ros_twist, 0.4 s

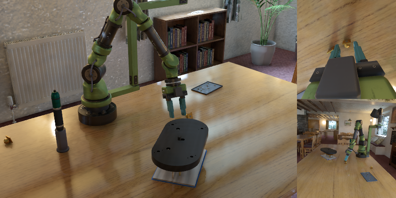R 250 251 39, 33 -8 -94, -25 -97 -1, 45. Camera 1268 -612 718, -74 52 -42, 58 81 -2

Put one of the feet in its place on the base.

twist: {linear: {x: 0.002, y: -0.002, z: -0.018}, angular: {x: 0.00, y: 0.00, z: 0.00}}
gripper: {position: 0.045}
